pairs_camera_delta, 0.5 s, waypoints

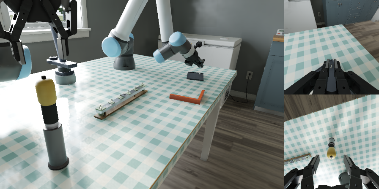R -178 -79 341, -3 92 39, -75 24 -62, 63. L 349 -182 1163, 62 36 69, 62 32 -72, 11. Camera 342, 3 -92 -39

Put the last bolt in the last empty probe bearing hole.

R: position x=+0 y=+0 z=+0 rotation rx=+0.2 ry=+0.0 rz=+0.1 | L: position x=+1 y=+38 z=+19 rotation rx=+0.7 ry=+0.2 rz=-0.5
